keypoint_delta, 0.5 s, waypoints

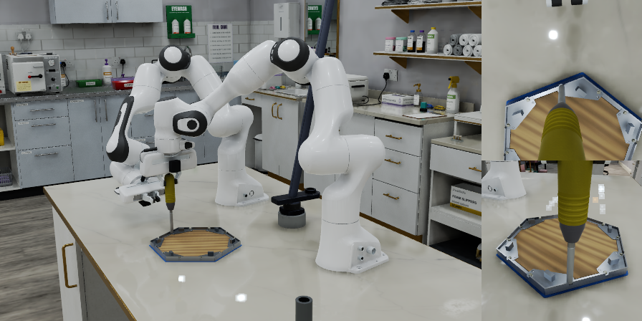R -320 606 1967, 62 26 -74, -77 0 -64, 9. L -251 513 1864, -2 100 3, 81 0 58, 34. Camera 707, 0 23 97, 100 2 0

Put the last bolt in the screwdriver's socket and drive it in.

R500500500503500503497500497 L501498499494500496504500505
